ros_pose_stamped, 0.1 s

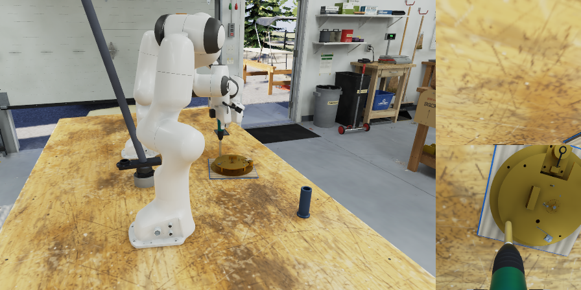R 381 87 206, 3 0 -100, 0 -100 0, 30. L 503 349 113, -28 -9 -96, 30 -95 0, 3. Camera -75 -1236 654, 29 88 -37, 95 -32 0
right_pose: {position: {x: 0.3813, y: 0.0867, z: 0.2062}, orientation: {x: 1.000, y: -0.001, z: 0.016, w: 0.001}}
right_gripper: {position: 0.0296}
left_pose: {position: {x: 0.5035, y: 0.3490, z: 0.1133}, orientation: {x: 0.977, y: 0.151, z: -0.146, w: 0.023}}
left_gripper: {position: 0.0029}

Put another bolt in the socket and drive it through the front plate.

right_pose: {position: {x: 0.3802, y: 0.0865, z: 0.2012}, orientation: {x: 1.000, y: -0.001, z: 0.016, w: -0.001}}
right_gripper: {position: 0.0009}
left_pose: {position: {x: 0.4927, y: 0.3014, z: 0.1245}, orientation: {x: 0.908, y: 0.280, z: -0.297, w: 0.095}}
left_gripper: {position: 0.0000}
